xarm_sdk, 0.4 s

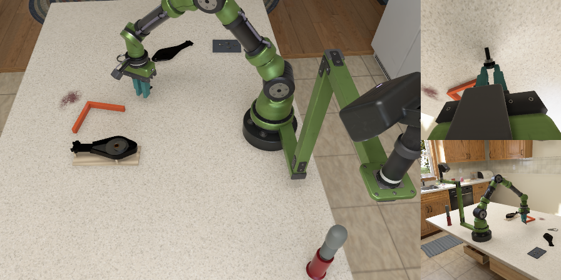R 402 -152 59, 1 1 -100, -87 50 0, 16. Camera 249 765 891, -5 -64 -77, -100 8 0
arm.set_servo_cartesian([401.7, -152.2, 59.5, -179.8, 0.8, -119.9])
arm.set_gripper_position(146)

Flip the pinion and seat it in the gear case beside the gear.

arm.set_servo_cartesian([408.1, -101.6, 120.3, -180.1, 18.8, -112.6])
arm.set_gripper_position(1)
